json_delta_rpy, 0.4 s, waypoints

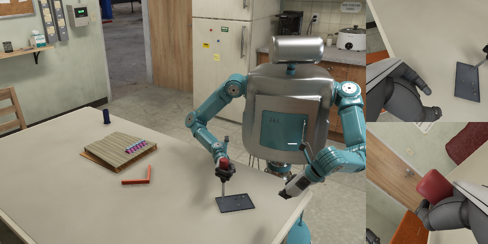R 472 -148 166, 49 87 0, 87 -49 -7, 0, tips 35 65 102, 20 39 66, 6 39 65. L 510 35 178, -66 -34 -68, -74 44 50, 14, tips 15 -26 124, 15 -68 125, 7 -44 74. Base. Camera 1508 15 899, -85 -31 -43, -34 94 -3

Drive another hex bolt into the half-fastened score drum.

{"right": {"position": {"x": 2.1, "y": -1.4, "z": -12.9}, "rotation": {"roll": -0.5, "pitch": 0.0, "yaw": -0.3}, "thumb": {"thumb_x": 0.1, "thumb_y": 1.3, "thumb_z": -0.4}, "index": {"index_x": 1.0, "index_y": 9.1, "index_z": -9.0}, "middle": {"middle_x": 0.6, "middle_y": 7.8, "middle_z": -7.4}}, "left": {"position": {"x": -0.1, "y": -0.2, "z": 0.3}, "rotation": {"roll": -0.2, "pitch": -0.1, "yaw": 0.0}, "thumb": {"thumb_x": 0.2, "thumb_y": -0.4, "thumb_z": 0.0}, "index": {"index_x": 0.1, "index_y": 1.1, "index_z": 0.0}, "middle": {"middle_x": 0.0, "middle_y": 0.0, "middle_z": 0.1}}, "base": {"forward": 0.0, "left": 0.5, "turn_left": 0.0}}
